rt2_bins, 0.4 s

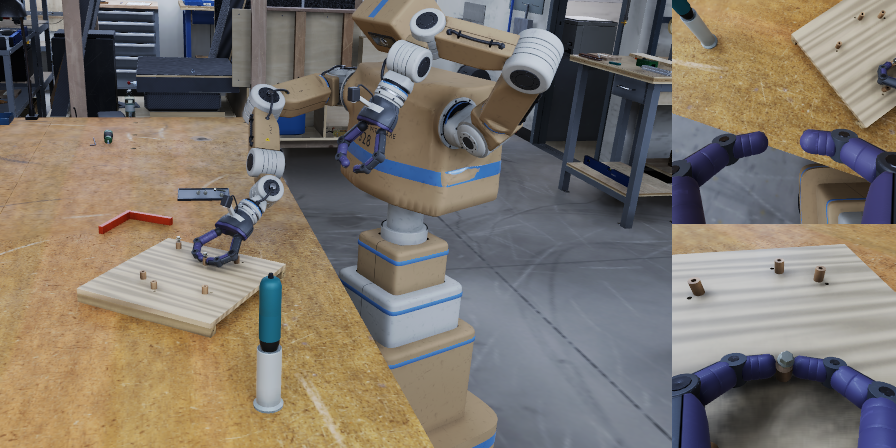R 611 53 797, 82 30 -48, 34 -94 0, 9, tips 0 -13 129, 0 13 130. L 428 322 1057, 53 0 -85, 0 -100 0, 23, tips 0 20 130, 0 -19 131. Base. Camera 1189 1385 1440, -53 -77 -35, -83 55 5

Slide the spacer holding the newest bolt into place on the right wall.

0 128 128 127 128 128 128 216 128 123 128 128 134 129 128 128 128 128 128 128 209 128 128 128 128 128 128 128 128 128
